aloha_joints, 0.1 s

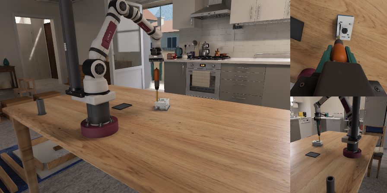R joints 5 24 96 -20 71 -47, 403 -39 192, -1 -1 -100, 37 -93 0, 34. Camera -507 -701 372, 74 62 -25, 63 -77 -3
[0.092, 0.424, 1.679, -0.347, 1.233, -0.813, 0.43]

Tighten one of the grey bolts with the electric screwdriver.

[0.093, 0.428, 1.684, -0.343, 1.223, -0.810, 0.31]
